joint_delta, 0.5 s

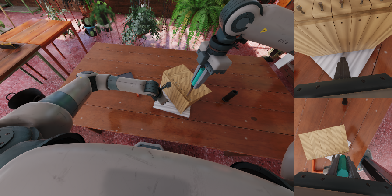R joints 93 42 -77 127 -79 100 -18, 461 -173 291, 0 0 -100, -96 -26 0, 28. L joints 60 22 -90 116 39 -68 43, 512 -73 22, 30 -42 -86, -81 -58 0, 0. Torso joints 700. Base. Camera 120 10 651, 52 8 -85, 15 -99 0

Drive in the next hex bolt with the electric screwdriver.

R494501497501491497498472 L495497495488501504496500 T499 B500500500
